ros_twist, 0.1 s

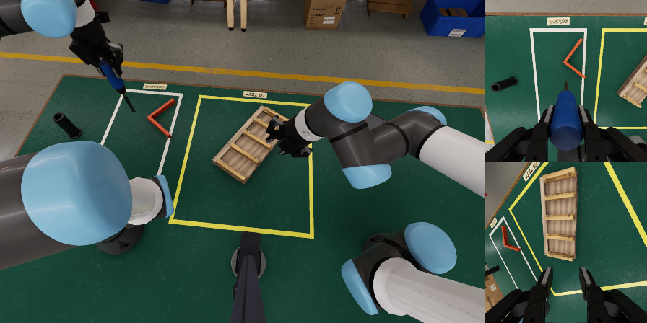R 295 -52 228, 21 36 -91, -46 -78 -42, 41. L 429 436 326, 1 0 -100, 0 -100 0, 35. Camera -96 7 845, 47 5 -88, 11 -99 0

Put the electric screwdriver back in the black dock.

right_twist: {linear: {x: 0.000, y: 0.000, z: 0.000}, angular: {x: 0.00, y: 0.00, z: 0.00}}
right_gripper: {position: 0.041}
left_twist: {linear: {x: -0.023, y: 0.229, z: 0.023}, angular: {x: 0.00, y: 0.00, z: 0.00}}
left_gripper: {position: 0.020}
